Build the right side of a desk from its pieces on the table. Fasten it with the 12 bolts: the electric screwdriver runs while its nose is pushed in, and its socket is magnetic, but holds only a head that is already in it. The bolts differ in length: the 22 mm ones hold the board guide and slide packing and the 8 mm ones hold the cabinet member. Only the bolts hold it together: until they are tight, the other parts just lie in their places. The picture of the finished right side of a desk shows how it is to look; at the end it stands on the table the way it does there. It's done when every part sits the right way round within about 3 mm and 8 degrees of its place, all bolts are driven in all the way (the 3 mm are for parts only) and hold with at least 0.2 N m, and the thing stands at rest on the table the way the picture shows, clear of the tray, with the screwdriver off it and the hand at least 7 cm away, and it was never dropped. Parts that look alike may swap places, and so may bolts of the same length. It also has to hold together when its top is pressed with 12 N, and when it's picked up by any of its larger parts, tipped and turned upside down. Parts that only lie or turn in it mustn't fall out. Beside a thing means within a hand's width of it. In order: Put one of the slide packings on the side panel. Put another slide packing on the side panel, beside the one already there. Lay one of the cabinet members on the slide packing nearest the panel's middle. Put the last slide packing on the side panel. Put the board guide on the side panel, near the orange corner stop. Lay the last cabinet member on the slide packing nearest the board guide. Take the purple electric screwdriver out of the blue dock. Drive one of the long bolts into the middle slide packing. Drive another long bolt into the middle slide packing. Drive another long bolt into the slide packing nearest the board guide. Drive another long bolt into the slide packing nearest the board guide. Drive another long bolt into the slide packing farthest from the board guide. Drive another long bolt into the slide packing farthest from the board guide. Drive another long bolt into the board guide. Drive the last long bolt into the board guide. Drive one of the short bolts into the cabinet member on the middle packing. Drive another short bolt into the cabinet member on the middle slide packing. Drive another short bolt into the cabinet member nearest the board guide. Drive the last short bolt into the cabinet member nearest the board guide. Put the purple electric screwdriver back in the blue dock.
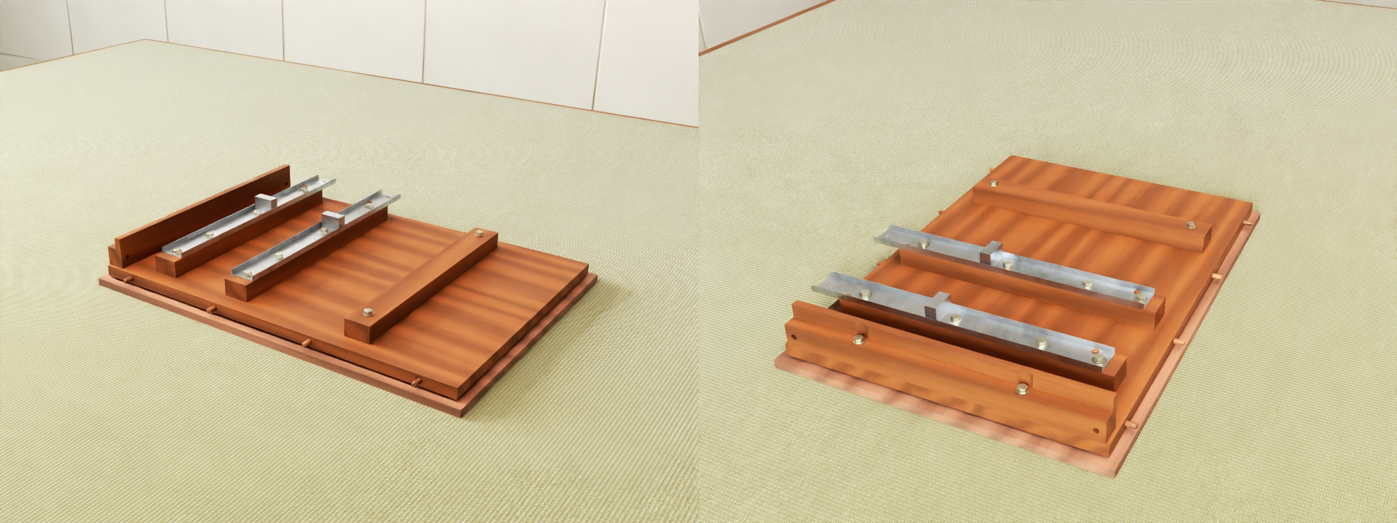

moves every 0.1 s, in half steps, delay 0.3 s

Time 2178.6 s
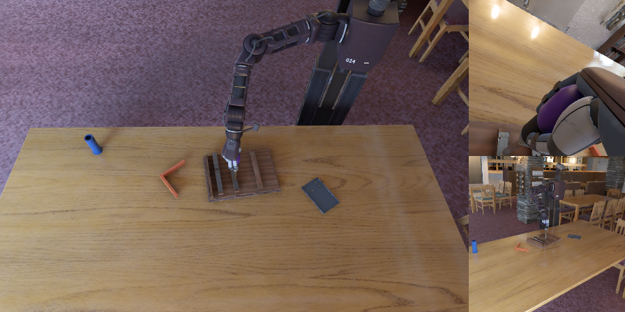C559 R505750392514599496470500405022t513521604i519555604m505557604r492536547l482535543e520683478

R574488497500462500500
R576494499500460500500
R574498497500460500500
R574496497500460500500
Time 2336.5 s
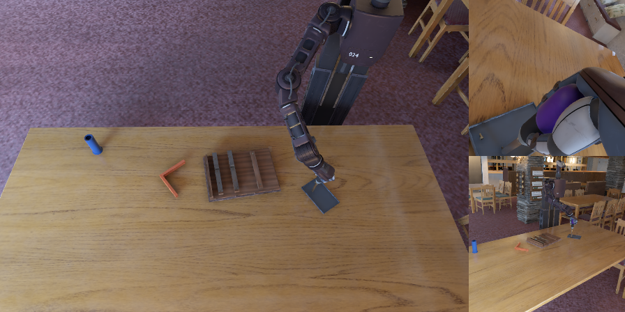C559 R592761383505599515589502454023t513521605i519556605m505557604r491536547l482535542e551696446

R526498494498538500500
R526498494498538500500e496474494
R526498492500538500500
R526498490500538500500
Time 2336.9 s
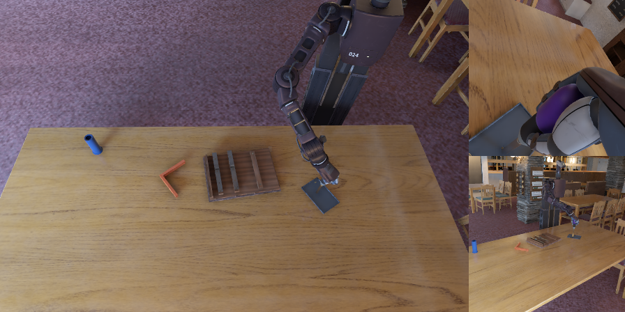C559 R596761381508599513574502433023t513521605i519556605m505557604r491536547l482535542e549694447

R526498490500538500500
R526498492500540500500
R526498494500540500500
R528498494500538500500
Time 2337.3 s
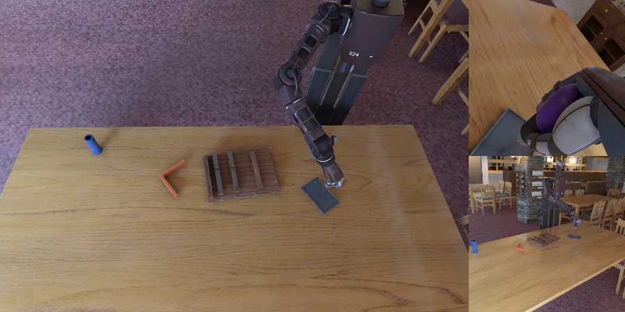C559 R601761378511599510555502416023t513521605i519556605m505557604r491536547l482535542e550688444

R528498492500538500500
R528498490500540500500
R526498492498540500500
R526498492498540500500e520518492
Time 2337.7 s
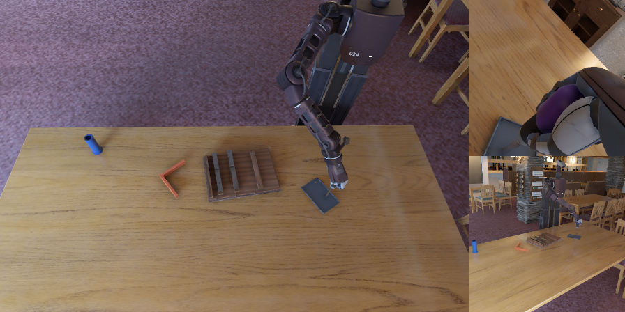C559 R606761376513599507528503404023t513521605i519556605m505557604r491536547l482535542e553686441

R522498492498538498500
R524496490498538498500
R526498490500538500500
R528498492500534500500
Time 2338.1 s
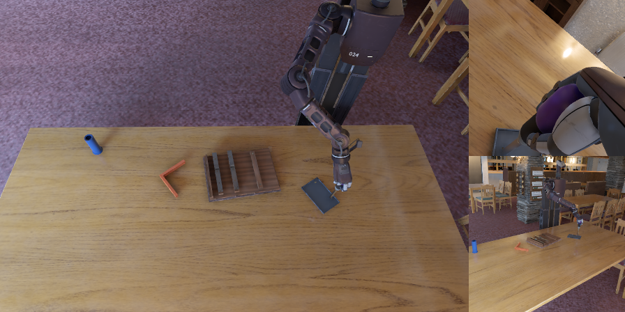C559 R610761374515599503506502400023t513521605i519556605m505557604r491536547l482535542e557690440

R526498494500524500500
R526498494500512500500
R522498496
hold
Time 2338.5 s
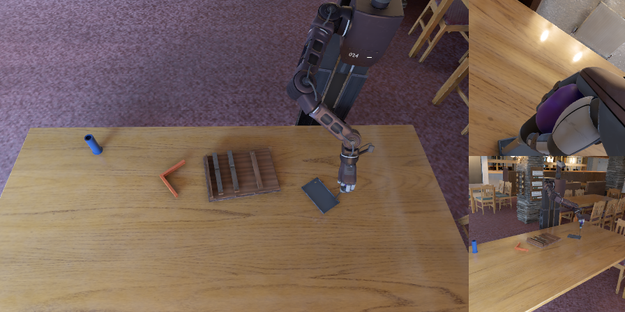C559 R615761372516599499483502401023t512521605i519556605m505557604r491536547l482535542e563693438

hold
hold
hold
hold
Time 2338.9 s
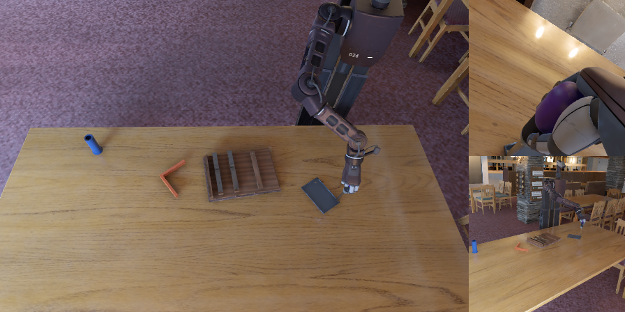C559 R617761371516599499481502402023t512521604i519556605m505558604r491536547l482535542e566694437

hold
hold
hold
hold
hold
Rt502515496
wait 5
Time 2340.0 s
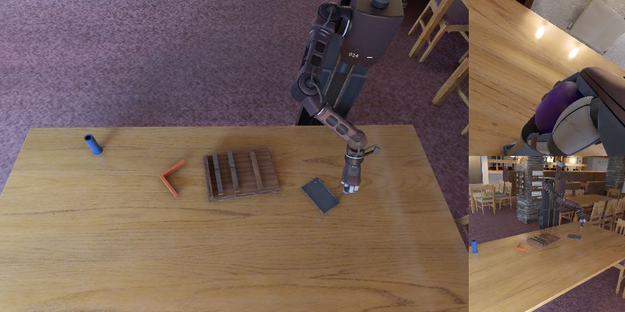C559 R617761372516599499482502402023t512521604i519556605m505558604r491536547l482535542e566694437

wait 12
Rt503516496
hold
hold
hold
Rt501515495
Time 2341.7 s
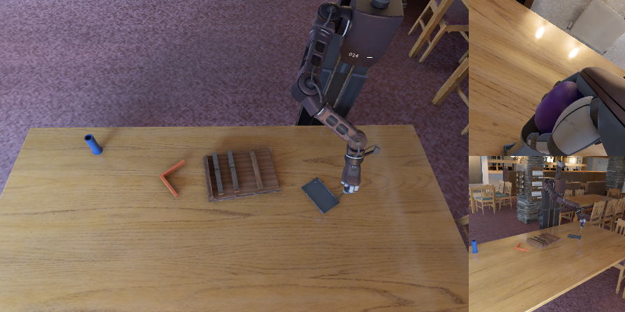C559 R617761371516599499482502402023t513521605i519556605m505557604r491536547l482535542e566694437

hold
hold
hold
hold
hold
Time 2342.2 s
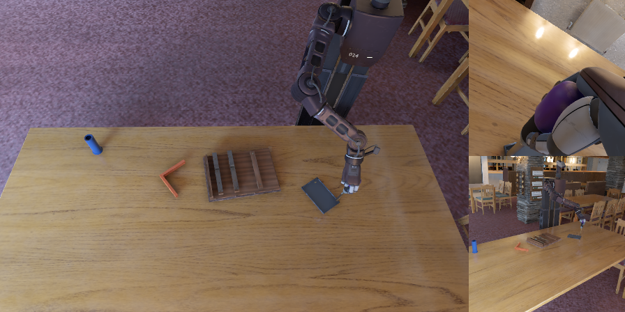C559 R617761371516599499482502402023t513521604i519556605m505557604r491536547l482535542e566694437

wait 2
Rt500515496
R504498500
R504498498
R506498496
R506498494
R506498494t501516496
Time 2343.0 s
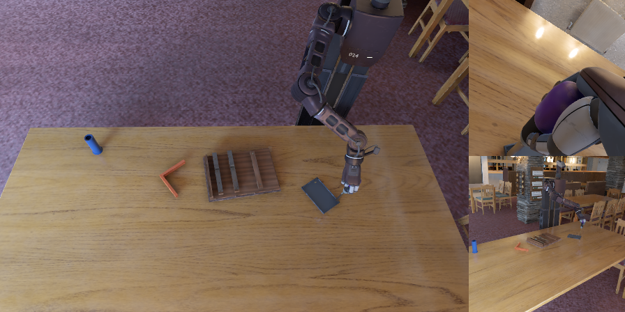C559 R617761371516599499482502402023t513521604i519556605m505557604r491536547l482535542e566694437

R506496496
R506496498
hold
hold
